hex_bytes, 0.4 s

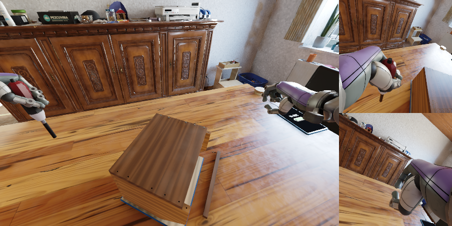R 328 264 383, -15 85 51, -4 -52 85, 2, tips 18 34 107, 18 59 108, 6 43 74, -10 41 66. L -340 200 295, 73 68 -3, 5 -9 -99, 0, tips 15 -41 123, 23 -48 125, 6 -45 120, -11 -43 55. Base. Head -3 38. Camera 567, 0 62 79, 100 0 0

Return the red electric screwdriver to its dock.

800800800800800800FB080080080080080080080080080080080080065482B65084C78A876FFF8008008008147B382B800800800800800800800800800800800
